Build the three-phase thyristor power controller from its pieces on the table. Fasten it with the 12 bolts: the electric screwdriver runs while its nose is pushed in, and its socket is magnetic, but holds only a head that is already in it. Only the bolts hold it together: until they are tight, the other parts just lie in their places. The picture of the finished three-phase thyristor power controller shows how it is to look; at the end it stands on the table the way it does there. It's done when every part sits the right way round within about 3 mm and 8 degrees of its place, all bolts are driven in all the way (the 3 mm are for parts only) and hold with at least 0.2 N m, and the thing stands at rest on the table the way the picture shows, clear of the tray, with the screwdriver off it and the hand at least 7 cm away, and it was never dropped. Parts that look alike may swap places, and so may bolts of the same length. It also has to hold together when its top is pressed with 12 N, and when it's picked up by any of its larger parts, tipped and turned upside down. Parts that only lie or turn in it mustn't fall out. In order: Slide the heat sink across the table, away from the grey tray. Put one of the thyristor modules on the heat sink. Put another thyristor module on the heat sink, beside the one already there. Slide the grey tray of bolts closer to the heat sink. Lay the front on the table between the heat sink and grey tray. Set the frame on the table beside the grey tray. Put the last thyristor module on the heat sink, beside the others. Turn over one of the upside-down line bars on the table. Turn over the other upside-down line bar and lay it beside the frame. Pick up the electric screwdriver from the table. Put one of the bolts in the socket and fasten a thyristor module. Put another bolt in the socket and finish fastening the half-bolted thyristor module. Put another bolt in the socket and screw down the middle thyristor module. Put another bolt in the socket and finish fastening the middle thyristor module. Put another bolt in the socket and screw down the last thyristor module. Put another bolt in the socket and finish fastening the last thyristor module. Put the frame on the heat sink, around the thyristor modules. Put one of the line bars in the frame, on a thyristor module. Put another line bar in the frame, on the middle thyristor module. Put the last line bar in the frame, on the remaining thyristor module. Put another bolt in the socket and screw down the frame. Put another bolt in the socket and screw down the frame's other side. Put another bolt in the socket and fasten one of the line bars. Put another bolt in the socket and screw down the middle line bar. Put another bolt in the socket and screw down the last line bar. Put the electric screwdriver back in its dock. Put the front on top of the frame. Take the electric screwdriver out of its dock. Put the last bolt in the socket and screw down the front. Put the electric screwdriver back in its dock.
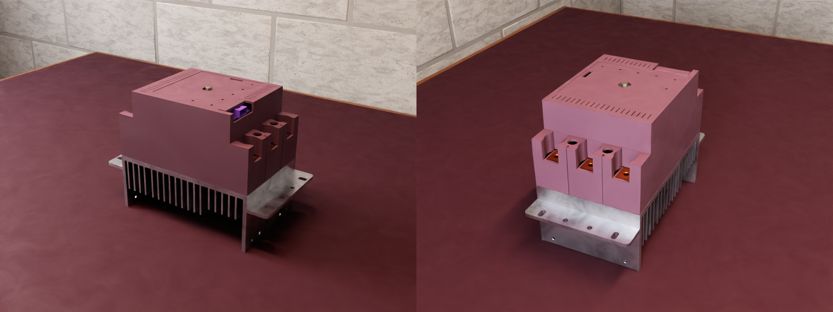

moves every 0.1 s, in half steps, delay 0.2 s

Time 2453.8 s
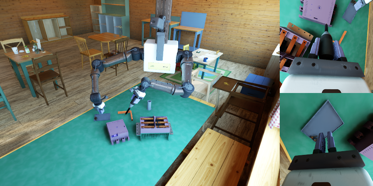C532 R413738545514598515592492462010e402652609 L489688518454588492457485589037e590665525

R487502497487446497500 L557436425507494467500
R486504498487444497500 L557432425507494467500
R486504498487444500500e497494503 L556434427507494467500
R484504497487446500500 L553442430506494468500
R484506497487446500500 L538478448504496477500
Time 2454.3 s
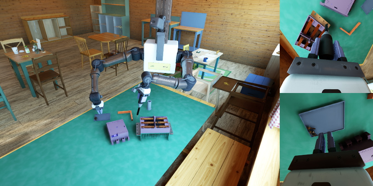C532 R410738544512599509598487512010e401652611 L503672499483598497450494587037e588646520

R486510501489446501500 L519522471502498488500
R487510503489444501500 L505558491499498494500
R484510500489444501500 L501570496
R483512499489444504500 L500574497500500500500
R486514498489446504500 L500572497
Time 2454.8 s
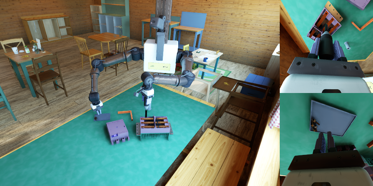C532 R407740544509600503580491559010e401651612 L511671488500600500447500585037e585640520

R489514501492452504500 L501560498e499524504
R489512501495464503500 L500542500
R491508498496478502500 L498520499
hold
hold
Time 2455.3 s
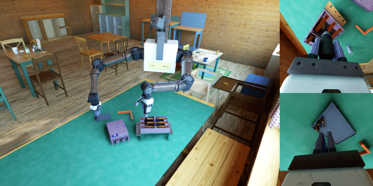C532 R403743544506600499546499589010e401652613 L511688488500600500447500585037e586648522

hold
hold
L500498500
L500498500501500498500
hold
hold
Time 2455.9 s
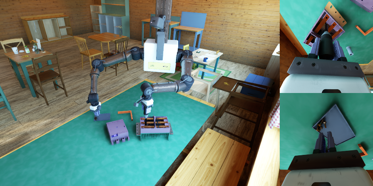C532 R403744544506600498543500590010e401652613 L511689488500600500447500585037e586649522

hold
hold
hold
hold
hold
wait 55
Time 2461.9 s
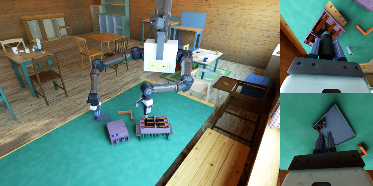C532 R403744544506600498543500590010e401652613 L511689488501600501447500585037e585649522

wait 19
R501500498498502499508
R504502493494512492500
R506504487487526487500
R505502481481542479500
R502498476475552474500
R492496475472558471500
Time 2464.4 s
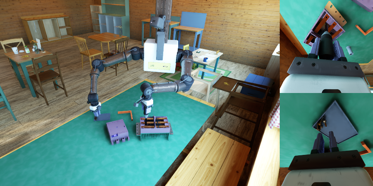C532 R403745543510599493551501586018e401653614 L511689488501600501447500585037e585649522

R488494474473558473500
R485492477478550476500
R486492483483538483500
R489494491491522492500
hold
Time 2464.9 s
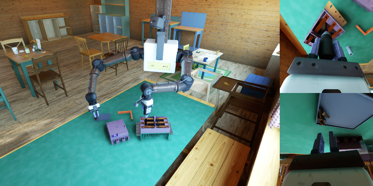C532 R402743536522590463586500551018e400654620 L511689488501600501447500585037e585649522

hold
hold
hold
hold
hold
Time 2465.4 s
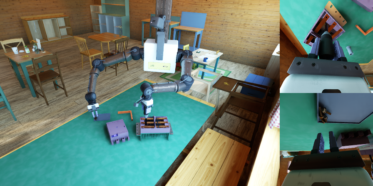C532 R400743535521588457590499543018e400654621 L511689488501600501447500585037e585649522

hold
hold
hold
hold
hold
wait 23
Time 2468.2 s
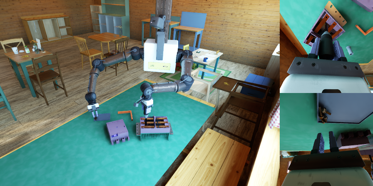C532 R400743535521588458590499543018e400654621 L511689488501600501447500585037e585649522

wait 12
R498504499
R498516499e500504490
R500526497
R500530497
R498528499
R500524500
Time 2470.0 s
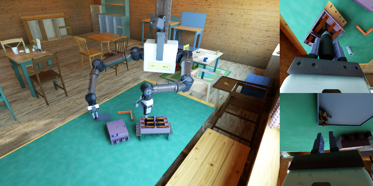C532 R400745535521588458590499543018e400656619 L511689488501600501447500585037e585650522

R501518498
R500516497
R500514497
R500510500
R500504500
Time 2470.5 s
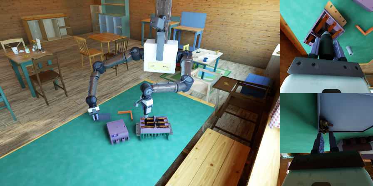C532 R400751535521588458590499543018e402660617 L511689488501600501447500585037e585649522

hold
hold
R500504500500500500482
hold
hold
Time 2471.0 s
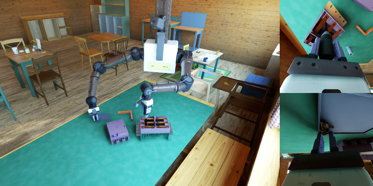C532 R400752535521588457590499543018e402660617 L511689488501600501447500585037e585649522

hold
hold
hold
hold
hold
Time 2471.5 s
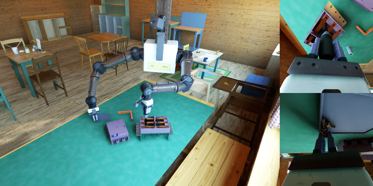C532 R400752534520588457590500543011e402660617 L511689488500600501447500585037e585649522

hold
hold
hold
hold
R504500501
R504490501
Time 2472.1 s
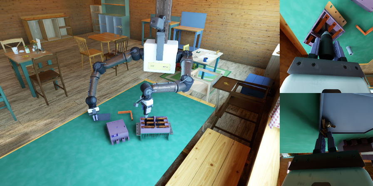C532 R400752534520588457590500543011e402660617 L511689488501600501447500585037e585649522

R505480504
R505474504
R512476507 L498498499
R530486520
R542496527
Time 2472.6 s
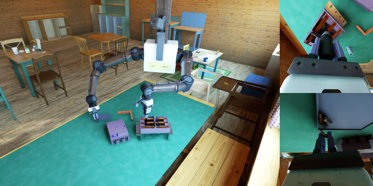C532 R401749535521588457590499543011e401658618 L511689488501600501447500585037e585649522

R540504528
R532508518
R517512511
R506516502
R500518500
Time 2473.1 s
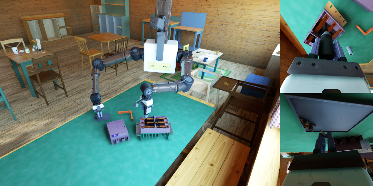C532 R410749541521588457590500543011e399654623 L511689488501600501447500585037e585649522

R498518499
hold
R498504499500500500515
R500500497500500500508
hold
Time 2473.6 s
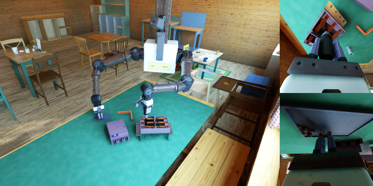C532 R410752541521588458590499543011e400657622 L511689488501600501447500585037e585649522

hold
hold
hold
R500496500
R500486500
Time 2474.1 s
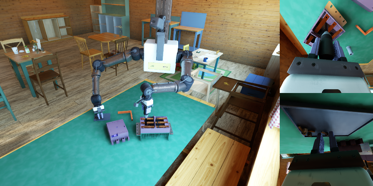C532 R410752541521588458590499543019e400657622 L511689488501600501447500585037e585649522

R497472500
R497450500e489466514
R497440500
R498458499
hold
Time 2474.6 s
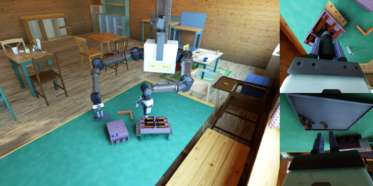C532 R410745541521588457590499543019e399653624 L511689488501600501447500585037e585650522

hold
hold
hold
hold
hold
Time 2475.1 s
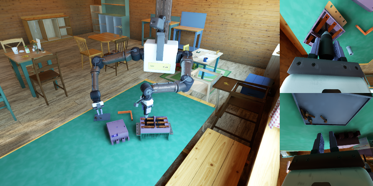C532 R410741541521588458590499543019e398650625 L511689488501600501447500585037e585650522

hold
hold
hold
hold
hold
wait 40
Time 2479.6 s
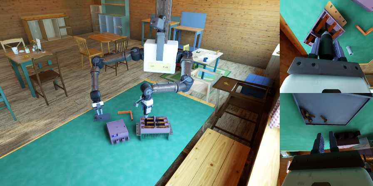C532 R410741541521588458590499543019e398650625 L511689488501600501447500585037e585650522

hold
hold
hold
hold
hold
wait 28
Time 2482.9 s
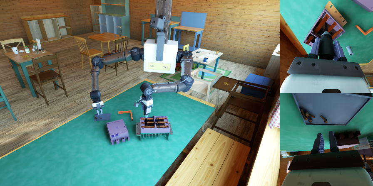C532 R410741541521588458590499543019e398650625 L511689488501600501447500585037e585650522

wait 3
R500500500500500500492
R500500500504510495500
R499500502509524492500
R499500502516540487500
R499502502521552484500
R496502502522558482500
R496502502522562482500
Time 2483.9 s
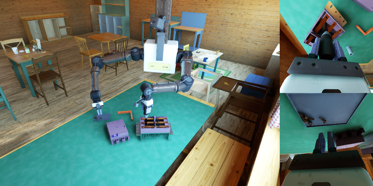C532 R409741542519590460596492528011e398650625 L511689488501600501447500585037e585650522

R496502505521562484500
R496502505521562484500
R496502505520562485500e502496486
R495502503520564488500
R495502503519564490500
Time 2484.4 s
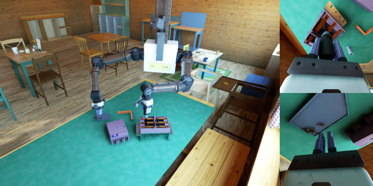C532 R408742543514594469593477471011e398650623 L511689488501600501447500585037e585650522

R496504505518564491500
R497504503516564493500
R496502502518566494500
R496500502517566496500
R495500503515566497500
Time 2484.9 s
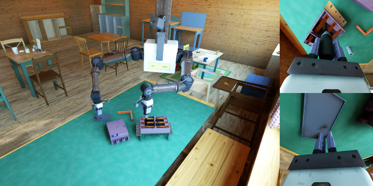C532 R407743544507598479558479422011e399650620 L511689488501600501447500585037e585649522

R496502505515566497500
R496502505514566499500e503500484
R496502502513566500500
R494502501512566502500
R495502503510566503500
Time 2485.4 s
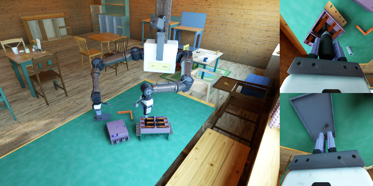C532 R406744546501600491502491400011e400651617 L511689488501600501447500585037e585649522

R496502505509566505500
R496500505509558505500
R497500503507544504500
R497500500505526504500
hold
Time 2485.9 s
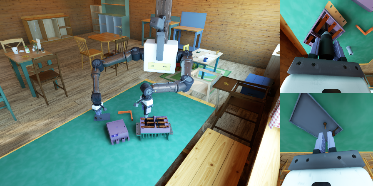C532 R405744547496600501447499415011e401653614 L511689488501600501447500585037e585649522

hold
R500500500
hold
hold
hold
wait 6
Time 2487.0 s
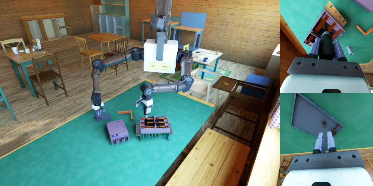C532 R405744547494600504438500422011e401653613 L511689488501600501447500585037e585649522

hold
hold
hold
hold
hold
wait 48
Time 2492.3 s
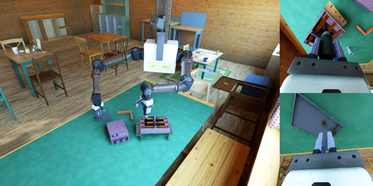C532 R405744547494600504438500422011e401653613 L511689488501600501447500585037e585649522

hold
hold
hold
hold
hold
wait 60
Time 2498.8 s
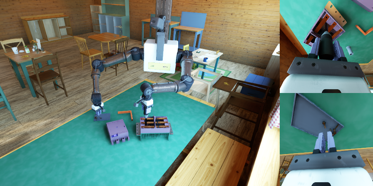C532 R405744547494600504438500422011e401653613 L511689488501600501447500585037e585649522

hold
hold
hold
hold
hold
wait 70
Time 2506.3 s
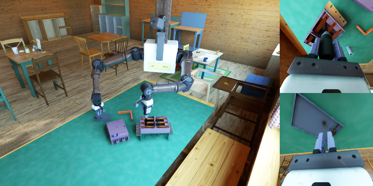C532 R405744547494600504438500422011e401653613 L511689488501600501447500585037e585649522

hold
hold
hold
hold
hold
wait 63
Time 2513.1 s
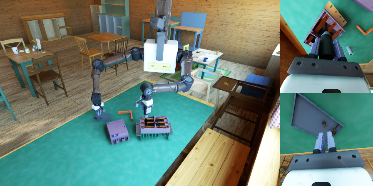C532 R405744547494600504438500422011e401653613 L511689488501600501447500585037e585649522

hold
hold
hold
hold
hold
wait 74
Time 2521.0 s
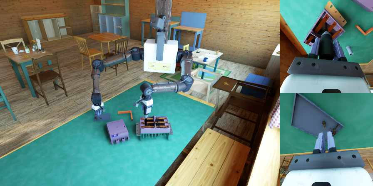C532 R405744547494600504438500422011e401653613 L511689488501600501447500585037e585649522

hold
hold
hold
hold
hold
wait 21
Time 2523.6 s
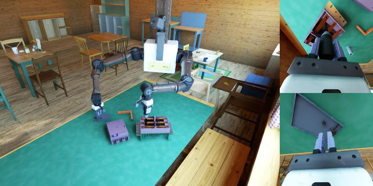C532 R405744547494600504438500422011e401653613 L511689488501600501447500585037e585649522

hold
hold
hold
hold
hold
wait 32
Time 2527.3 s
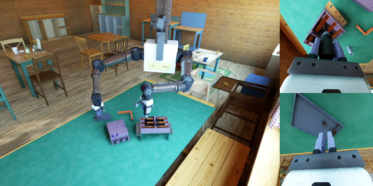C532 R405744547494600504438500422011e401653613 L511689488501600501447500585037e585649522

hold
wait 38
R502510501503500503500 L500502500
R502522501508500509500 L500508500499500502500
R503534503511500515500e512514466 L502512501
R500540503514500517500 L502514501
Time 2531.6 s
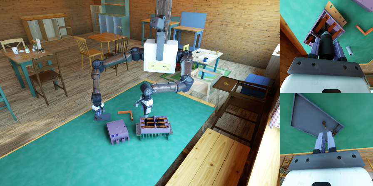C532 R405745547493600505438500422011e401654613 L511690488500600501447500585037e585650522

R499534502510500513500 L500510500
R499524502
R497516500
R498514499
R500508500
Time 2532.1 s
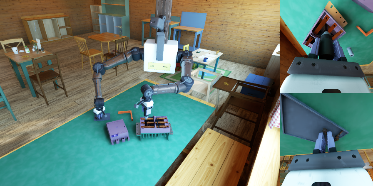C532 R405753548483598513438500422011e404658606 L511693488500600500447500585037e586651522

R500504500
hold
hold
hold
hold
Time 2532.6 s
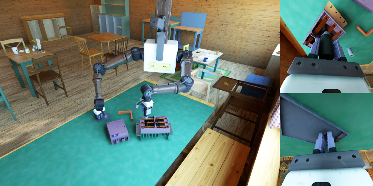C532 R404755548483598513438499422011e405659605 L511693488500600500447500585037e586651522

hold
hold
hold
hold
hold
hold
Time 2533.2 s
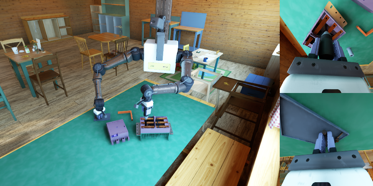C532 R404755547483598513438499422011e405659605 L511693488500600500447500585037e586651522

hold
hold
hold
hold
L500498500
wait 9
L502500501
hold
L502502501
hold
L501502498
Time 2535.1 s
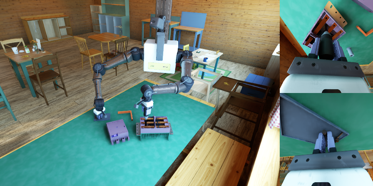C532 R404755547483598513438499422011e405659605 L511693488500600500447500585037e586652522

L501504498
L500506500
L500506500
hold
hold
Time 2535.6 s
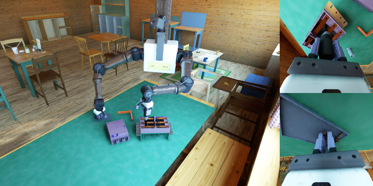C532 R404755547483598513438499422011e405659605 L511695488500600500447500585037e586652522

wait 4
R500502500500500500490 L500500500
L500508500
L500514500
L500516500
R500502500 L501512498
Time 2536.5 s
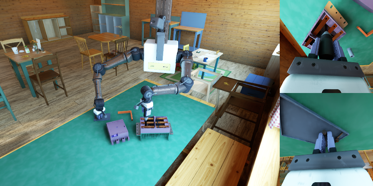C532 R404755547483598513438499422011e405659605 L511695488500600500447500585037e586653523

hold
L502510501499500502500
hold
hold
hold
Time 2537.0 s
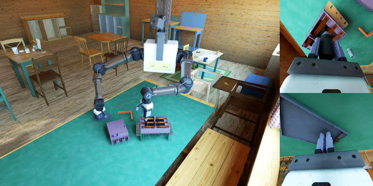C532 R404755547483598513438499422004e405659605 L511697488500600501447499585037e586654523

L500510500
L502510501
R500496500 L502510501
R500480500
R500458500 L500510500
